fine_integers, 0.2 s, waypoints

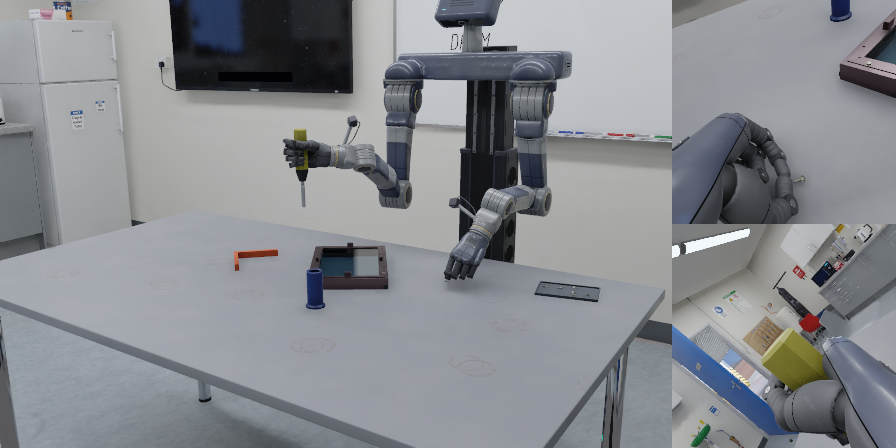R 604 -257 345, 100 1 4, 1 -99 15, 0, tips 36 63 103, 20 35 71, 6 34 71, -9 29 68, -21 28 67. L 432 145 9, 3 -34 -94, -99 -12 1, 0, tips 18 -40 106, 20 -51 108, 7 -43 67, -9 -41 59, -21 -41 54. Base. Camera 1998 937 602, -78 -58 -24, -59 81 -2
60445,-25680,34545,21029,1714,21919,0,3571,6296,10306,1964,3542,7109,575,3397,7120,-866,2906,6805,-2060,2808,6666,43222,14545,897,21535,-19066,3660,0,1777,-3982,10577,2010,-5061,10756,677,-4335,6691,-950,-4051,5929,-2088,-4080,5411,0,0,0

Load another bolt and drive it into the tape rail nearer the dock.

60456,-25686,34609,21047,1815,21804,0,3487,7375,9640,2059,4442,5310,552,4407,5473,-1073,4201,5099,-2171,4024,4384,43222,14545,1297,21508,-19064,3606,0,1837,-4400,10385,2056,-4639,10479,677,-4335,6394,-953,-4100,5754,-2091,-4076,5213,69,33,0
